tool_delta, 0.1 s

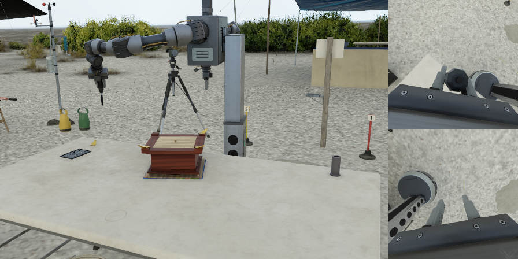R 85 460 2963, 0 100 0, 14 0 99, 43. L -572 340 2366, -2 82 57, 100 0 3, 31. Base. Camera 698, -1 26 97, 100 2 0

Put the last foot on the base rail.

R500501500 L501500500500500500469 B560500500
